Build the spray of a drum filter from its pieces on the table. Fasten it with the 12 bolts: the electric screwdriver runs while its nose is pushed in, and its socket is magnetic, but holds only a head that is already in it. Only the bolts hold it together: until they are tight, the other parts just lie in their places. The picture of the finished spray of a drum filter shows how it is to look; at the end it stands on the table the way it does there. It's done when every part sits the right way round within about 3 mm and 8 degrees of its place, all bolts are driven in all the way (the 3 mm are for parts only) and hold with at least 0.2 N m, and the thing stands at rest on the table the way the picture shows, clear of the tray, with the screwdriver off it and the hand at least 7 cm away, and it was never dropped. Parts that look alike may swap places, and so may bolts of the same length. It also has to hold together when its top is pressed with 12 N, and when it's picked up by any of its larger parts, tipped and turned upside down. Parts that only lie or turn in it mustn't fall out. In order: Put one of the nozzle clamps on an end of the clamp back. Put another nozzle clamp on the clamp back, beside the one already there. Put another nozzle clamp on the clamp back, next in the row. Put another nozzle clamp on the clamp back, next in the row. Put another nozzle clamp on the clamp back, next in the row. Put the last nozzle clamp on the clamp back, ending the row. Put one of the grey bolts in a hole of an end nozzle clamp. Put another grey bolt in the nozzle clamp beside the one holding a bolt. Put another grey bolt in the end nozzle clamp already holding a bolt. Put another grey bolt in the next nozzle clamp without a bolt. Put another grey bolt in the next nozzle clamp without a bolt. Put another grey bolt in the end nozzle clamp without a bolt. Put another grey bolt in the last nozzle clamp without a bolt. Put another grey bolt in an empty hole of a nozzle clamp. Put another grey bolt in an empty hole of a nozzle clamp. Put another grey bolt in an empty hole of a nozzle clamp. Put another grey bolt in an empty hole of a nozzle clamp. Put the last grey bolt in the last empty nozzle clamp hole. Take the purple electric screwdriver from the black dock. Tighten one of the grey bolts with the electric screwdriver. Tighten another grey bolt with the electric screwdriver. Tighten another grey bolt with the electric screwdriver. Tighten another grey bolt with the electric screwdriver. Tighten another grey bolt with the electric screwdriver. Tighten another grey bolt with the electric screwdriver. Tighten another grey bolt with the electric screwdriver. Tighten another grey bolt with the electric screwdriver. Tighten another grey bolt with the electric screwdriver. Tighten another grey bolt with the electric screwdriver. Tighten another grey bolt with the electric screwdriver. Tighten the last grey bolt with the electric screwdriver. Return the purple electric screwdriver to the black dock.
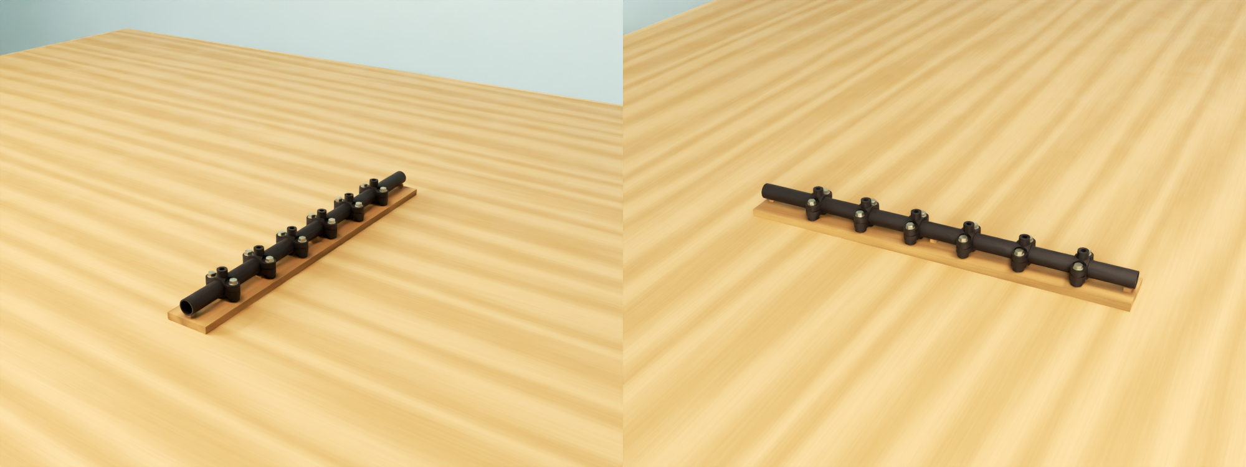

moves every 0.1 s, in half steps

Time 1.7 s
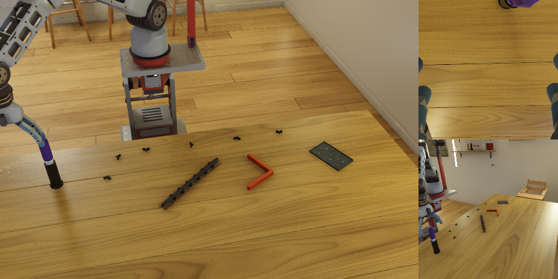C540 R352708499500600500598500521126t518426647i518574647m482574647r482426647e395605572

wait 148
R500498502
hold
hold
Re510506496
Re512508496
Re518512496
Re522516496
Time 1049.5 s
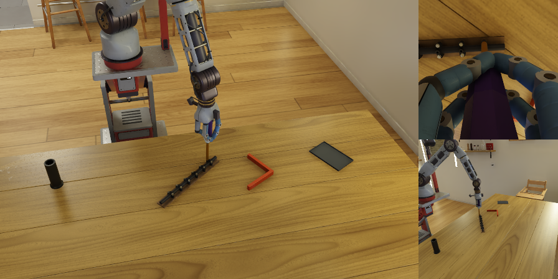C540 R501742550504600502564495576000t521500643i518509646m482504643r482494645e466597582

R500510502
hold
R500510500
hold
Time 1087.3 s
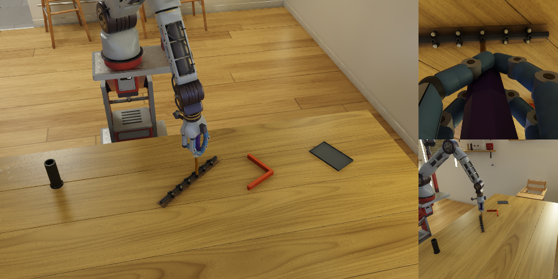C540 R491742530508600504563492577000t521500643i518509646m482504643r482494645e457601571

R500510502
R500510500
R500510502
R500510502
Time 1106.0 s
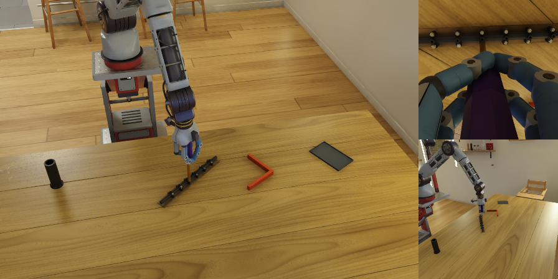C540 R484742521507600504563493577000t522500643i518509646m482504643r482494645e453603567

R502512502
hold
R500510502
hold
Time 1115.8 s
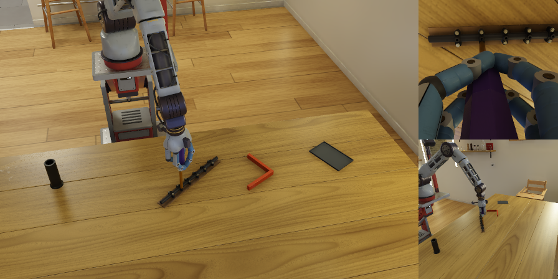C540 R478742513507600504564493577000t522500643i518509646m482504643r482494645e449605563

hold
hold
R500512502
hold
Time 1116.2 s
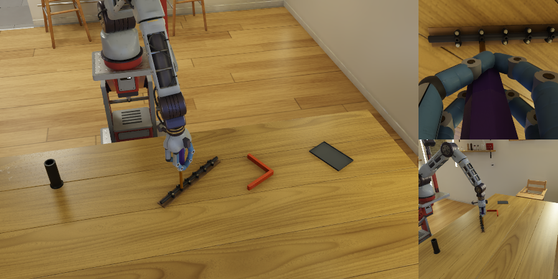C540 R478742513507600504564493577000t522500643i518509646m482504643r482494645e449605563

hold
hold
R500512502
hold
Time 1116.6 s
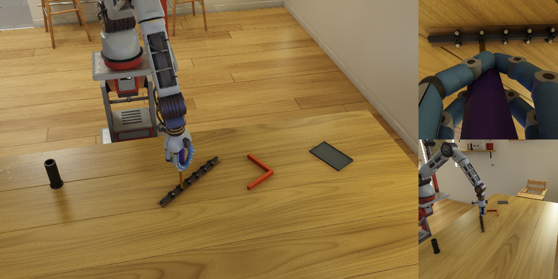C540 R478743513507600504564493577000t522500643i518509646m482504643r482494645e449606562

hold
hold
R500512502
hold
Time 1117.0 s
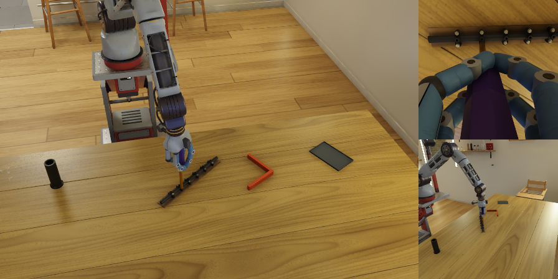C540 R478743513507600504564493577000t522500643i518509646m482504643r482494645e449606562

hold
R502512502
hold
R500512502
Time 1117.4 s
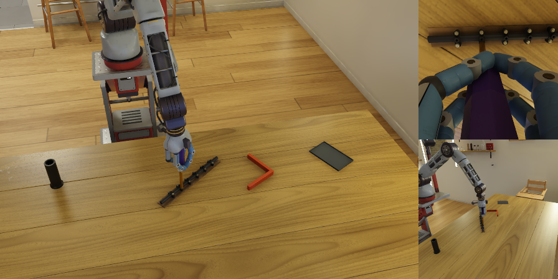C540 R478743513507600504564493577000t522500643i518508646m482504643r482495645e449606562

hold
R500512502
hold
hold
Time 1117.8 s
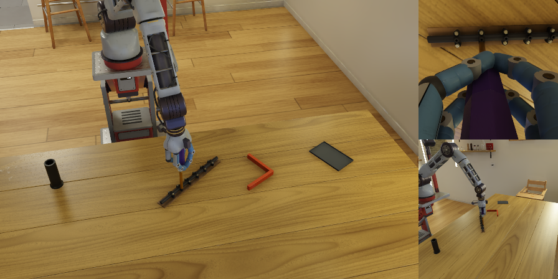C540 R478743513507600504564492577000t522500643i518509646m482504643r482495645e449606562

hold
hold
hold
hold
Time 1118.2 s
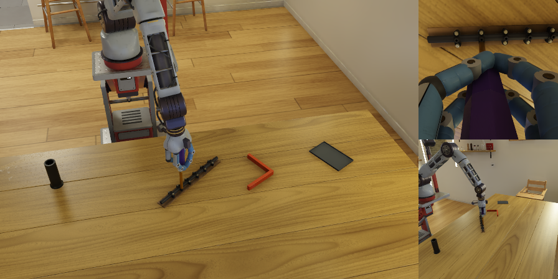C540 R478743513507600504564492577000t522500643i518509646m482504643r482495645e449606562

R496506498504500496500
R490498494508500492500
R482498484516500486500
R478502476522500480500
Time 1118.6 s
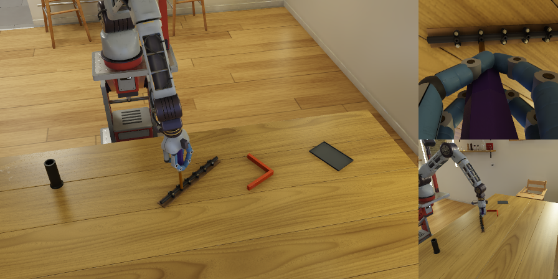C540 R477742512511599509563486576000t522500643i518509646m482504643r482495645e446607560

R475510469526500477500
R473510469526500477500
R477512474524500478500
R480512480520500482500
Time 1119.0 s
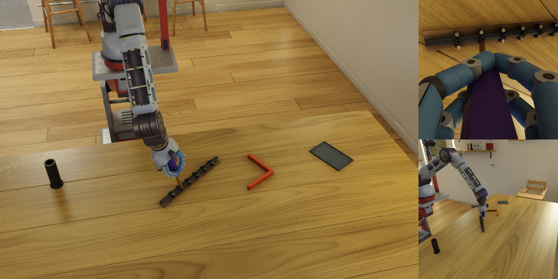C540 R472743506526593526560464572000t522500643i518509646m482504643r482495645e438616552

R488508488512500488500
R494502494506500494500
R500496502
R502490504498500502500
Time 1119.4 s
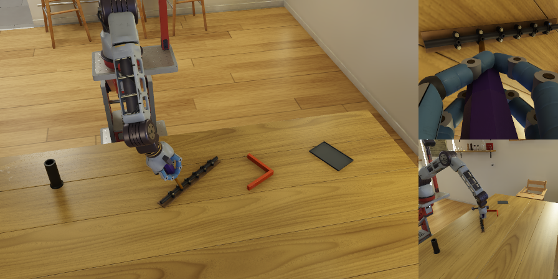C540 R471743505530590531558457569000t522500643i518509646m482504643r482494646e435619549

R508482508494500506500
R512476512488500508500
R510480510484500512500
R506486508482500516500
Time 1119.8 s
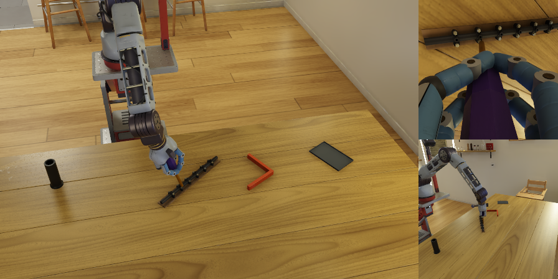C540 R472740506526594524560465572000t522500643i518509646m482504643r482494646e438613553

R502494504482500518500
R502494504480500518500
R502496502480500518500
R502496504480502518500
